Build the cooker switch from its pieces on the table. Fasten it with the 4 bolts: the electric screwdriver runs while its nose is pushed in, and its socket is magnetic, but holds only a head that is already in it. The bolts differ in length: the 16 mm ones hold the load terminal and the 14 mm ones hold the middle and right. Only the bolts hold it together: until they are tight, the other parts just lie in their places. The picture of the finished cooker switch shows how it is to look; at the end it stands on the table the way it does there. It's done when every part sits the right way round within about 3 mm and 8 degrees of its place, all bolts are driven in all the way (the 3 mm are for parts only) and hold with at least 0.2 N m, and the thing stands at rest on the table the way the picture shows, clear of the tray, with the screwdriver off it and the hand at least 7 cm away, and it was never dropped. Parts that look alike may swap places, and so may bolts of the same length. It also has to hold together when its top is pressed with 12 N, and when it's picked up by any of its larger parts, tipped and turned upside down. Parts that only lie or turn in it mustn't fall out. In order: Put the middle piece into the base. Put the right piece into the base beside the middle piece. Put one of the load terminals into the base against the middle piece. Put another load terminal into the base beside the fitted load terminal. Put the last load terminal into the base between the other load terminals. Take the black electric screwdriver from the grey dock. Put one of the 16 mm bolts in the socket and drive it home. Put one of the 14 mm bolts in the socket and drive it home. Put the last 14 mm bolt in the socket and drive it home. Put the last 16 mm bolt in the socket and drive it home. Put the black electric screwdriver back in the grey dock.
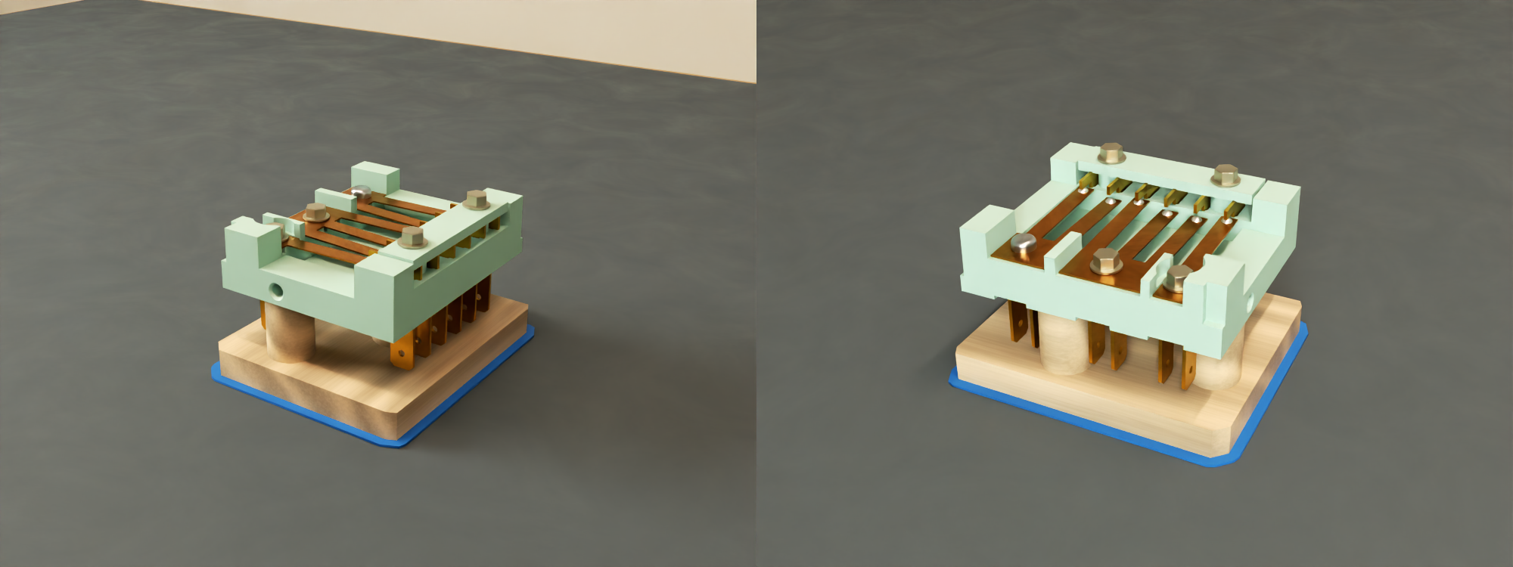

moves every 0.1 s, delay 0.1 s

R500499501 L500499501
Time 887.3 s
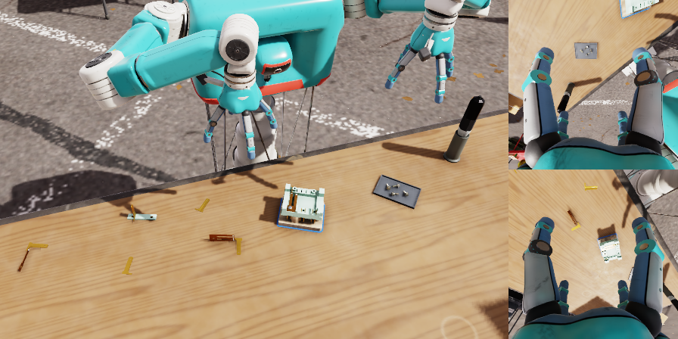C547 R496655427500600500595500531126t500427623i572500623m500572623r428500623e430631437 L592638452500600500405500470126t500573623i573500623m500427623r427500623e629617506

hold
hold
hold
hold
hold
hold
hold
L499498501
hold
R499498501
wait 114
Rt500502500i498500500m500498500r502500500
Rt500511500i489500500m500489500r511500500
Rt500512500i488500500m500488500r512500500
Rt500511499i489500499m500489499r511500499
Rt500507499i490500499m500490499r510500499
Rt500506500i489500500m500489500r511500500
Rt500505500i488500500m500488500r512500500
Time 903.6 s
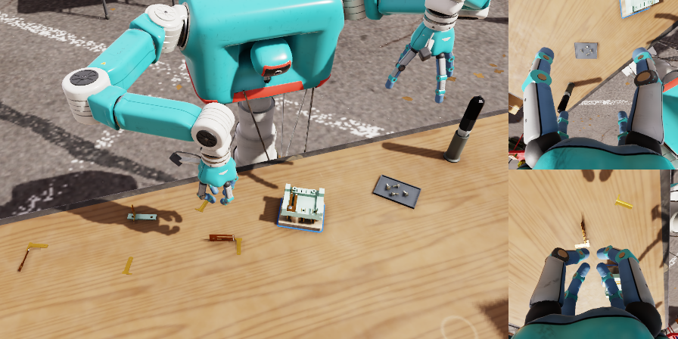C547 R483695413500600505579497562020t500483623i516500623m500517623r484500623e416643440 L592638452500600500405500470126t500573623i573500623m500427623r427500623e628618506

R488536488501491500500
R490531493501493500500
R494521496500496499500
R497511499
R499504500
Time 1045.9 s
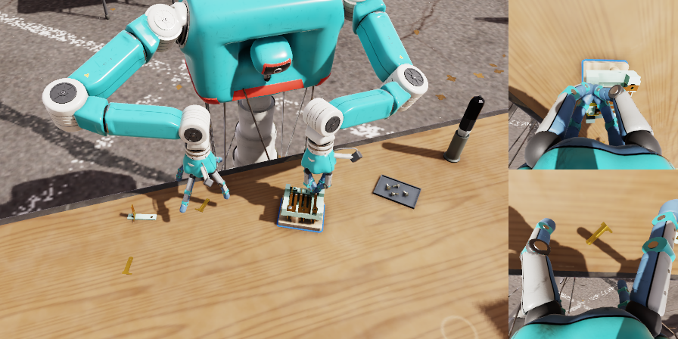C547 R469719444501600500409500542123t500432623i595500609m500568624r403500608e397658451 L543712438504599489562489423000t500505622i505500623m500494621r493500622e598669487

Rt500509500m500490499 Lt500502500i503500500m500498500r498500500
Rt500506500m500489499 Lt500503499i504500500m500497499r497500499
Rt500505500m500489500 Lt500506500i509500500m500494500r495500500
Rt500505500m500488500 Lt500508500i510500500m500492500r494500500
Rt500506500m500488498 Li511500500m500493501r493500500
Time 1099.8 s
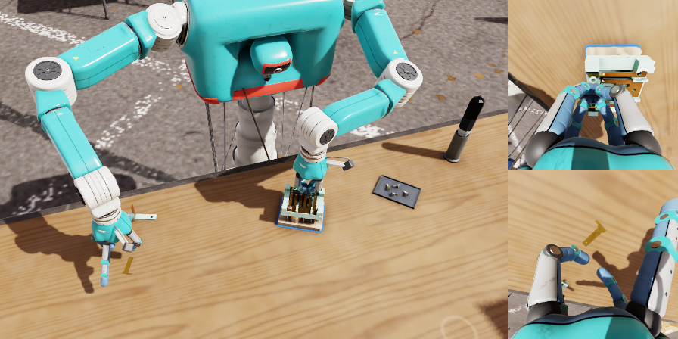C547 R425720396500600500401500511019t500484611i596500609m500517611r410500614e390647456 L537714438500600504557504418000t500507623i506500623m500494622r494500622e593663483

R509516499 Lt500503499i503500499m500497499r497500499
R507517499 L500497500t500503499i503500499m500497499r497500499
R502515500 L500497500t500506500i507500499m500494500r493500500
R501509501 L499495501t500506501i507500500m500493501r493500501
R500504501 L499492502t500503501i505500501m500496501r495500501
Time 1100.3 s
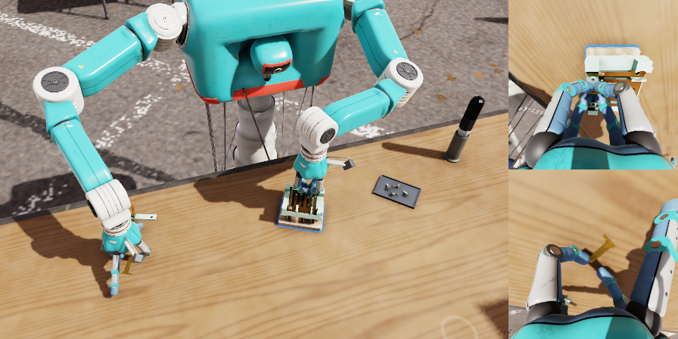C547 R429729395500600500401500512019t500484611i596500609m500517611r410500614e393653454 L537713438500600504557504418009t500511622i511500623m500489622r489500622e593663483

L498486503500502500500i502500501
L495482504500504500500r501500500
L489480507499509500500r501500500
L484480510498514501500
L482484512498517501500
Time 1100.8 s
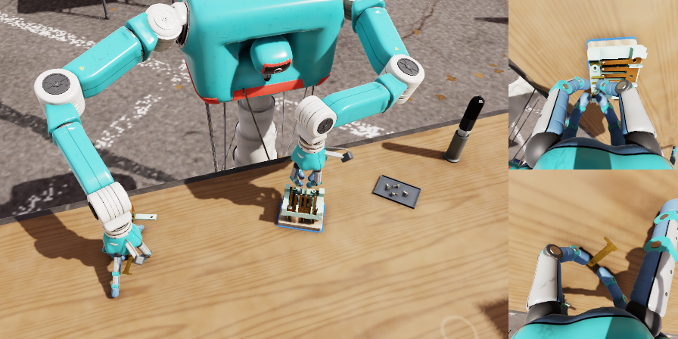C547 R429730395500600500401500512019t500484611i596500609m500517611r410500614e393653454 L535706440500600504551503414016t500515623i515500623m500485623r485500623e592659482

L481489512498517500500
L485493510498513500500
L491495506498508500500
L496497503499504500500
hold
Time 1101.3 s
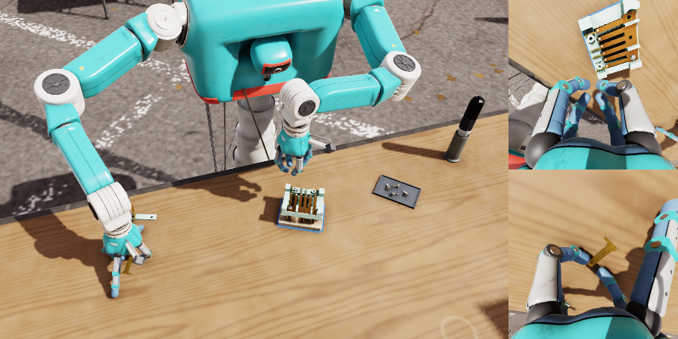C547 R429730395500600500401500512019t500484611i596500609m500517611r410500614e393653454 L527701445500600500528500404016t500515623i515500623m500485623r486500623e589656481

hold
hold
hold
L500498501
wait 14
R500500500
R500501501500501499500
R500502501
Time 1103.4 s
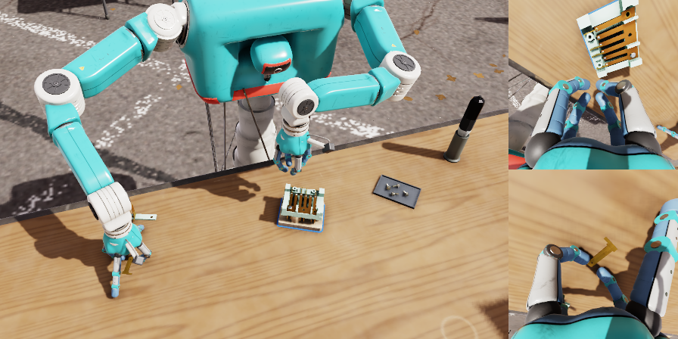C547 R429730395500600500401500512019t500484611i596500609m500517611r410500614e393654454 L526701445500600500527500404016t500515623i515500623m500485623r486500623e589656481

R500502501r496500496
R500503501r495500496
R500499501r495500496
Rr495500495
Rr495500495
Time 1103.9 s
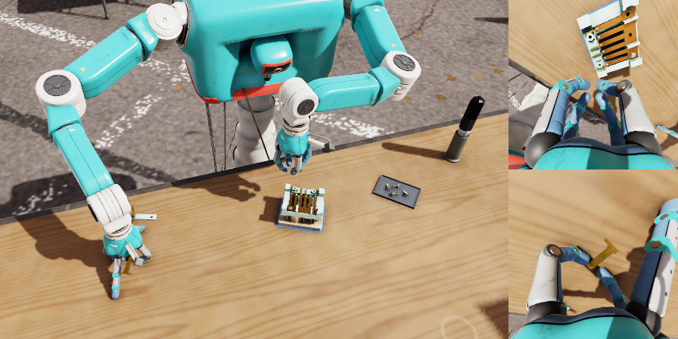C547 R429732395501600500401501513019t500484611i596500609m500516611r407500611e393654454 L526701445500600500527500404016t500515623i515500623m500485623r486500623e589656481

Rr497500498
Rr497500497
Rt500499500m500500501r498500498
Rt500500501
Rt500505500m500495500
hold
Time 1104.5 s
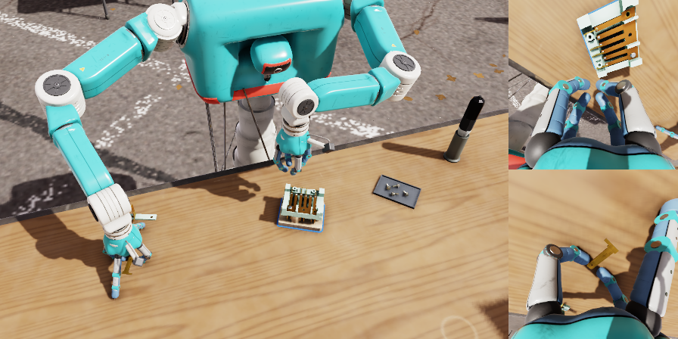C547 R429732395501600500401501513019t500484611i596500609m500516611r403500608e393654454 L526701445500600500527500404016t500515623i515500623m500485623r486500623e589656481

Rt500505500m500495500
Rt500505500m500495500
Rt500504500m500495500
Rt500505500m500495500
R500497500t500500499m500499500
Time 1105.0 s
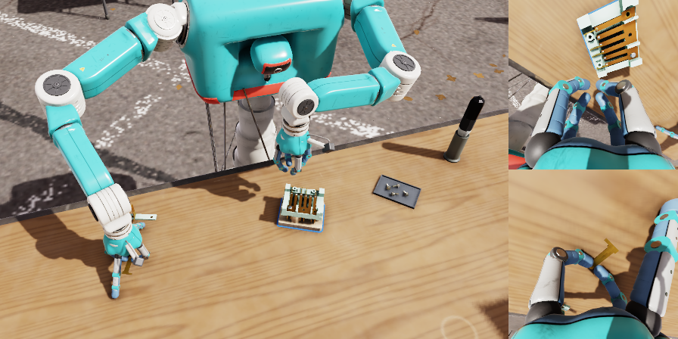C547 R429732395501600500401501513006t500491611i596500609m500510611r403500608e393654454 L526701445500600500527500404016t500515623i515500623m500485623r486500623e589656481

R500496500t500502498i499500501m500496497r502500502
R500493500t500504496i496500503m500493494r505500504
R500490501i495500504
R500487501t500505497i495500504m500493495r505500504
R500483501i495500504r505500504
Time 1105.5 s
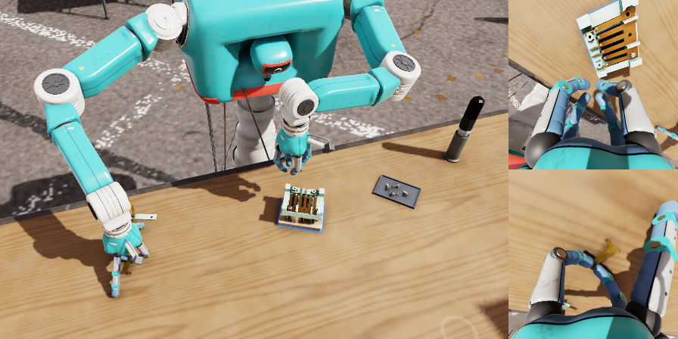C547 R429730395501600500401501513005t500491611i593500611m500510611r407500611e393653454 L526701445500600500527500404016t500515623i515500623m500485623r486500623e589656481

R500485501i495500504r505500504
Ri494500504r506500504
Rt500505496i494500504r506500504
Ri494500504r506500504
Ri494500503r506500503
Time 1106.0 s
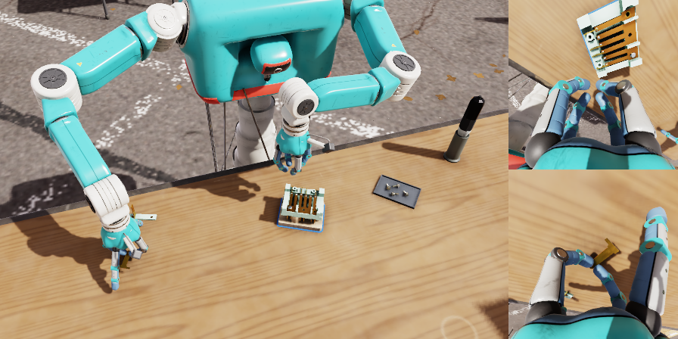C547 R429725395501600500401501513005t500491612i586500617m500510611r414500616e392651454 L526701445500600500527500404016t500515623i515500623m500485623r486500623e589656481

Rr506500503
Ri497500502
Ri496500502r505500502
hold
Ri498500501
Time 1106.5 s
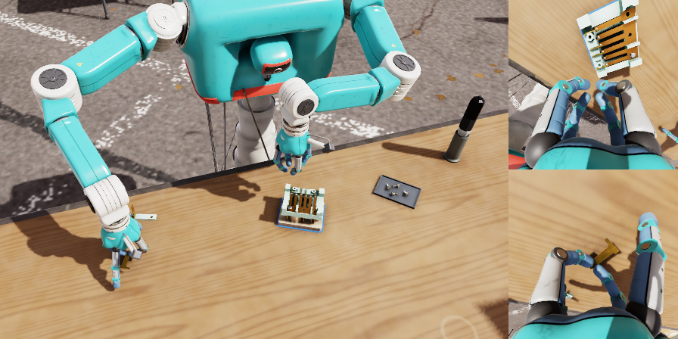C547 R429725395501600500401501513005t500491612i579500621m500510611r423500621e392651454 L526701445500600500527500404016t500515623i515500623m500485623r486500623e589656481

Ri499500500
Ri499500500
hold
Ri499500500
hold
Rm500494496
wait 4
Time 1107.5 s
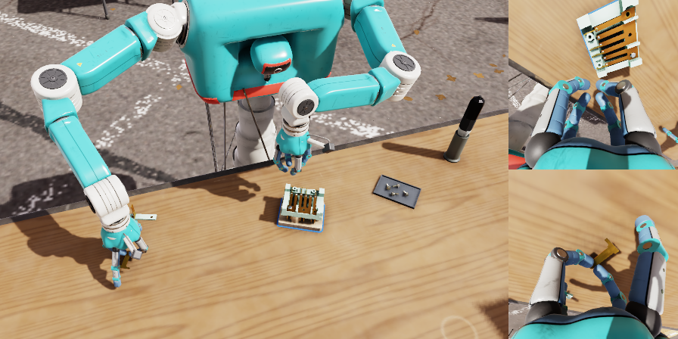C547 R429725395501600500401501513005t500491612i575500622m500510611r424500621e392651454 L526701445500600500527500404016t500515623i515500623m500485623r486500623e589656481

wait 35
Rt500506495
Lt500501500r499500500
R501497501500502500500 L499498501499503500500t500509500i509500500m500491500r491500500
R504496502501507500500t500505496 L499497501499508500500t500510500m500490500r490500500
R510495504503514499500 L498495500498515501500r491500500
R515494505505521499500 L496494500496523501500i505500500
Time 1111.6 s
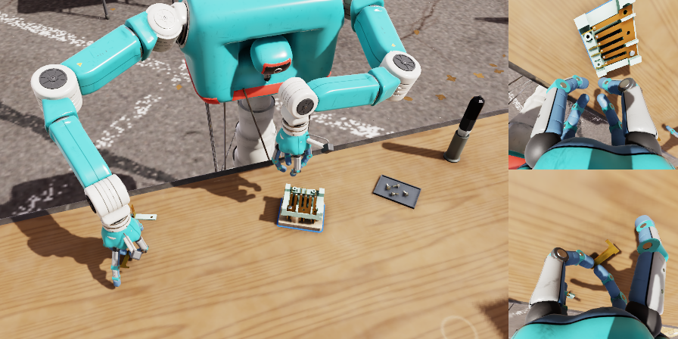C547 R430725395501600501402501518005t500492611i575500622m500511612r424500621e392651454 L526700445500600499521499402028t500521623i520500623m500480623r480500623e589656481

R520491506507528499500 L495493500494530501500
R524489507508534500500 L495492500493536500500
R526489509510536501500t500504497 L495492500492539499500
R525489509510536502500m500492495 L494492501492540498500
R525489508510536503500 L494492501492540497500
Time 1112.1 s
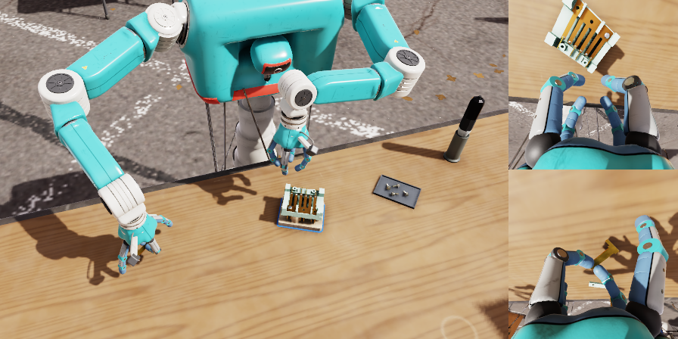C547 R441721399505599513425495566005t500492611i575500622m500511612r424500621e398652450 L524698444496599489463488408036t500525623i525500623m500475623r475500623e591653481

R525490508511537504500 L494491500491540497500
R524490508512536505500 L494492500491539496500
R524491509512535506500 L494493500490539495500
R525490509512535507500 L494492500490539493500
R526491509513535508500 L494491500490539492500
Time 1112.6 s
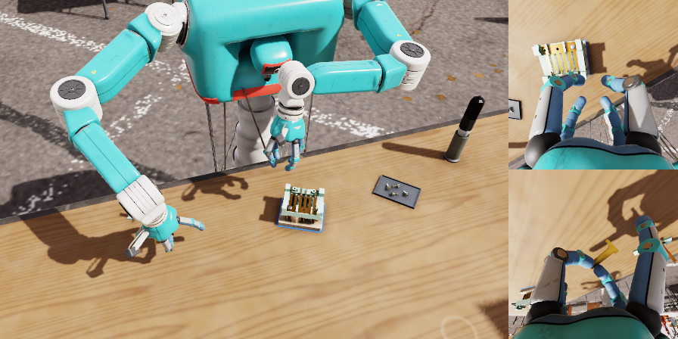C547 R455716404511595528484474595005t500492611i575500622m500510612r424500621e406652445 L520694444491597477410482460036t500525623i525500623m500475623r475500623e593648481

R526491509513535510500 L493491500489538492500
R526492509513534511500 L494492500489538491500
R525490508514533512500 L494492501488538490500
R525490508514533512500 L494492501488537489500
R526491509514532513500 L494491500488536488500
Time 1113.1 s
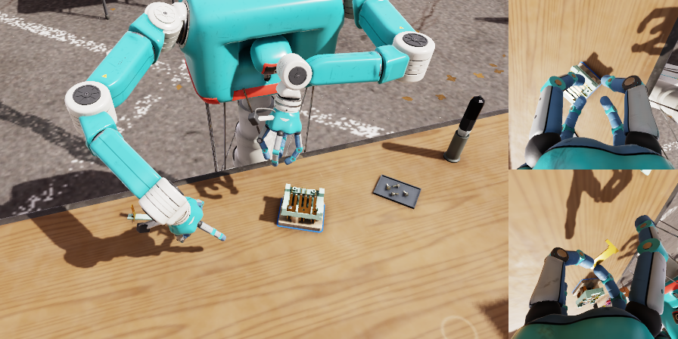C547 R470712409517589543549455575005t500492611i575500622m500510612r424500621e415653441 L517690443486593466406498534036t500525623i525500623m500475623r475500623e594642481

R526491509515532515500 L494491500487536487500
R526491509516531516500 L494491500487536486500
R526490509516530516500m500492494 L495492500487535485500
R525490509516530517500 L494492500486535484500
R525490508516529518500 L494492501486535484500
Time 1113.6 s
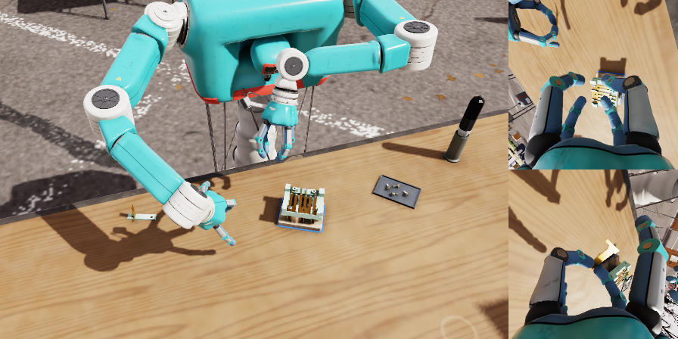C547 R484707414522580556591462519005t500492611i575500622m500510612r424500621e426653438 L514686442482587455451532581036t500525623i525500623m500475623r475500623e594634481

R523491508516526517500 L494492501486534483500
R520492508514522516500 L494492500485533482500
R515494506511517513500t500504497 L493492500485532481500
R510495504507512508500 L494492500485531480500
R506496503504506504500 L494492500484531479500
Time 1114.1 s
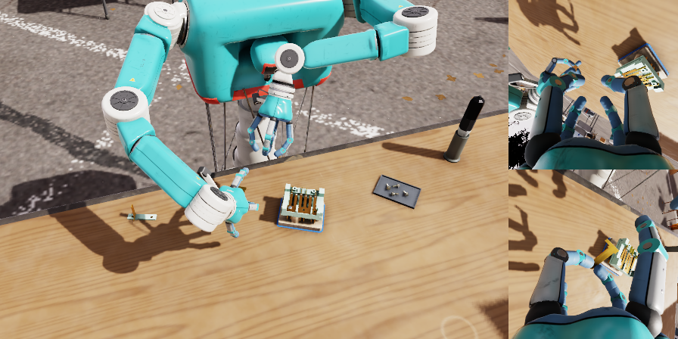C547 R496703417526571565595493469005t500492611i575500622m500510611r424500621e435653437 L510682442478580445521560577036t500525623i525500623m500475623r475500623e592625482

R501498501501502502500 L494493500484531479500
L494493501485528480500
L495493501487524482500
R500498501 L496494500490518486500
L497496500493512490500
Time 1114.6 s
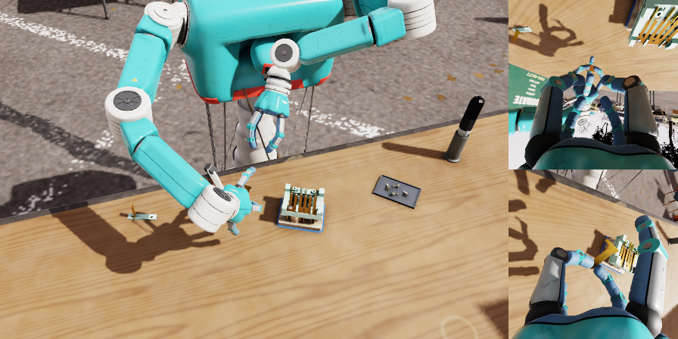C547 R497702418527570566593499464005t500492611i575500622m500510611r424500621e436652437 L507679441474572436576556533036t500525623i525500623m500475623r475500623e589616484

L498498501496507494500
hold
hold
hold
hold
hold
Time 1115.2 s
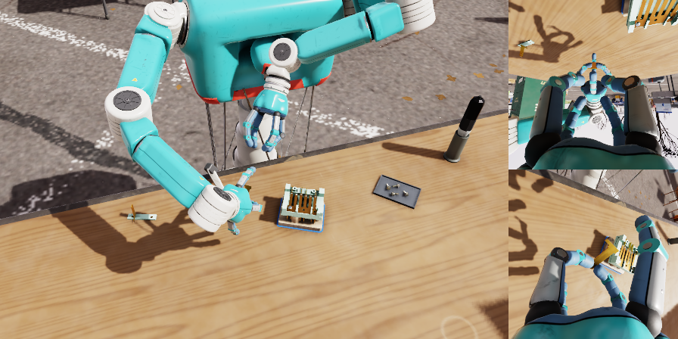C547 R497702418527570566593498464005t500492611i575500622m500510611r424500621e436652437 L506678441473571434584550520036t500525623i525500623m500475623r475500623e587614484

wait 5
Rt500504498
hold
hold
Rt500505496
Rm500494496
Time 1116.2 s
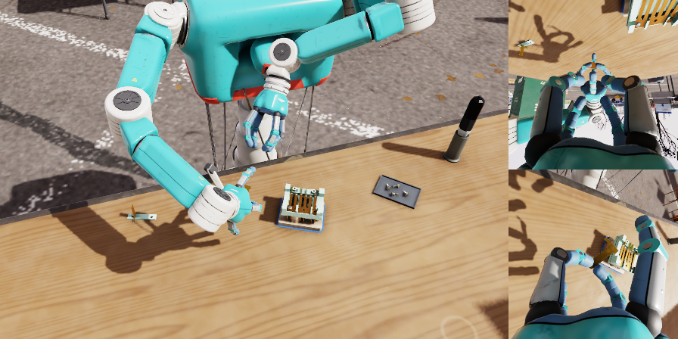C547 R497702418527570566593498464005t500491612i575500622m500509610r424500621e436652437 L506678441473571434584550520036t500525623i525500623m500475623r475500623e587614484

hold
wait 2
Rm500495497
Rt500506495
hold
hold
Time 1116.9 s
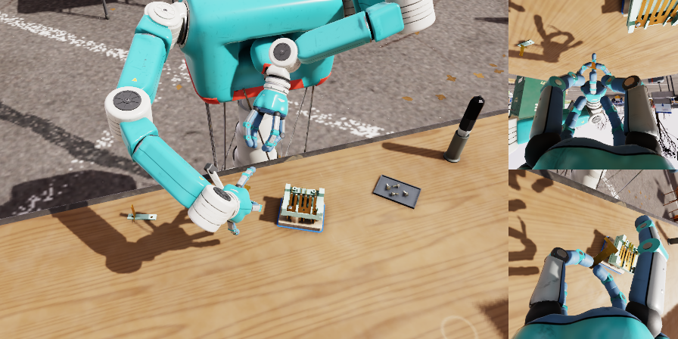C547 R497702418527570566593498464005t500491613i575500622m500509610r424500621e436652437 L506678441473571434584550520036t500525623i525500623m500475623r475500623e587614484

hold
Rt500506495
hold
Rm500495497
hold
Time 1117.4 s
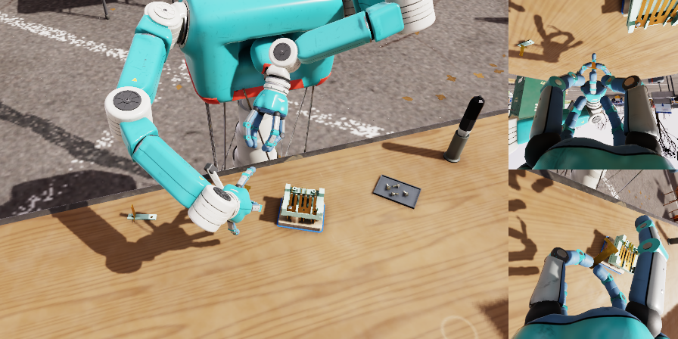C547 R497702418527570566593498464005t500491612i575500622m500510611r424500621e436652437 L506678441473571434584550520036t500525623i525500623m500475623r475500623e587614484

Rm500494497
hold
Rm500493496 L499499500
Rm500492495 L498502497499500500500
Rt500504497 L497506494
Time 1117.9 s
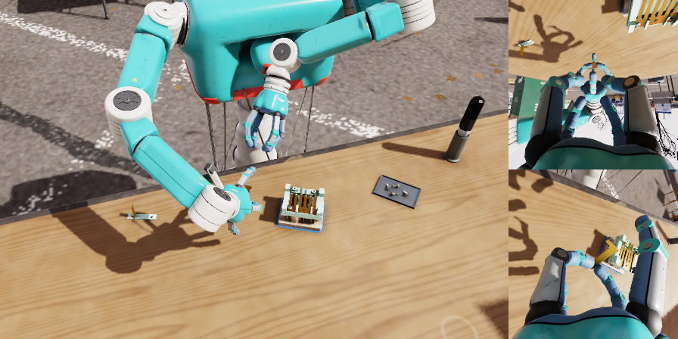C547 R497702418527570566593498464005t500492611i575500622m500511612r424500621e436652437 L506678441473571434584550520036t500525623i525500623m500475623r475500623e587614484

L495511488499501499500
Rm500492494 L493516483499502498500
L492519481499502499500
L491520481498502499500
L492519482
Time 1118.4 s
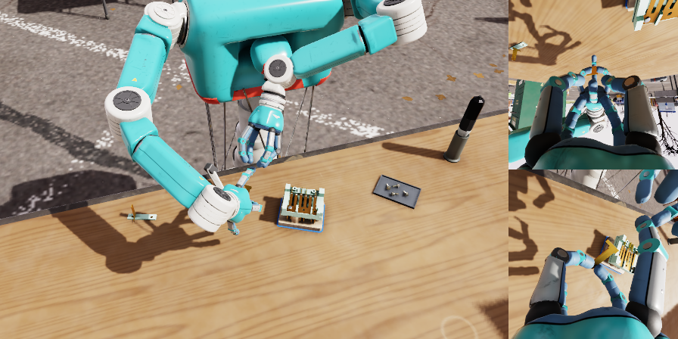C547 R497702418527570566593498464005t500492611i575500622m500511612r424500621e436652437 L503686433473570434585549517036t500525623i525500623m500475623r475500623e583620481

L493517485499501499500
L495512489
L496508492
L497503495
L499501498
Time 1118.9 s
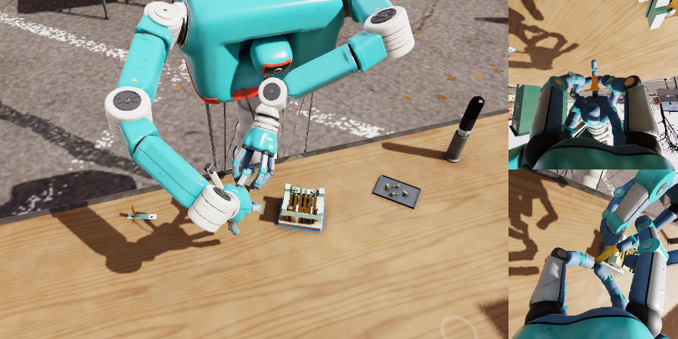C547 R497702418527570566593498464005t500492611i575500622m500511612r424500621e436652437 L500695425473569433586548515036t500525623i525500623m500475623r475500623e578627479

hold
hold
Rt500503498 Lt500495500i494500500m500505500r505500500
Rm500491494
Lt500495500m500505500r505500500
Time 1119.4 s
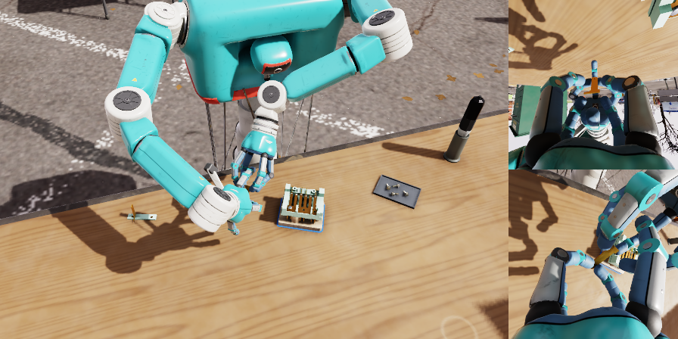C547 R497702418527570566593498464005t500492611i575500622m500511612r424500621e436652437 L500695425473569433586548515035t500524623i524500623m500476623r476500623e577628479

Rt500504497m500492494 Lt500495500i494500500m500505500r505500500
Lt500495500i494500500m500505500r505500500
Rt500505496m500493495 Lt500495500i494500500m500505500r505500500
Lt500495500i494500500m500505500r505500500
Lt500495500i494500500m500505500r505500500
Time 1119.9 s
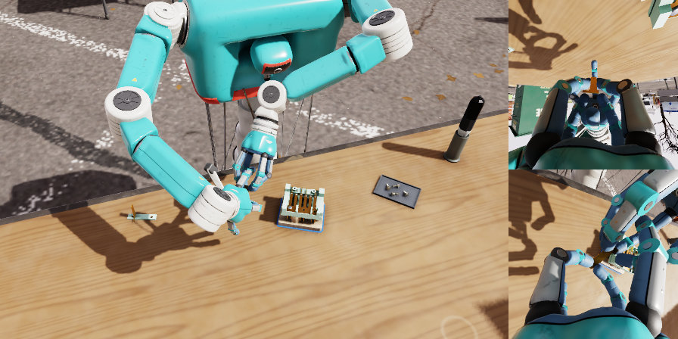C547 R497702418527570566593498464005t500491612i575500622m500509611r424500621e436652437 L500695425473569433586548515019t500516623i516500624m500483623r483500623e577628479

Lt500495500i494500500m500505500r506500500
Lt500495500i493500500m500506500r506500500
Lt500495500i493500500m500506500r506500500
Lt500495500i493500499m500506500r506500500
Lt500494499i498500498m500506499r501500499
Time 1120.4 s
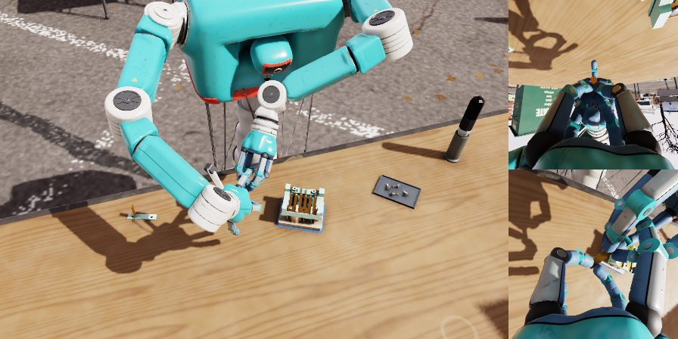C547 R497702418527570566593498464005t500491612i575500622m500510611r424500621e436652437 L500695425473569433586548515005t500509624i508500625m500490624r490500624e577628479

Lt500493496i487500493m500510494r511500494
Lt500485489i475500482m500522484r524500483
L499499501t500478482i466500471m500531473r533500473
Lt500477481i466500469m500531472r532500472
Lt500478483i466500470m500530474r531500473
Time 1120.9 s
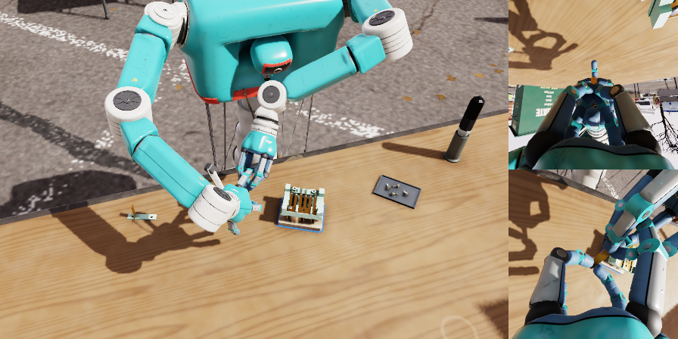C547 R497702418527570566593498464005t500491612i575500622m500510611r424500621e436652437 L500695425473569433586548515000t500506623i506500624m500494623r493500623e577628479

hold
Lr530500474
Rm500494496
hold
hold
hold
hold
hold
hold
hold
hold
hold
hold
hold
hold
hold
hold
Rt500506495
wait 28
Rm500494497
hold
hold
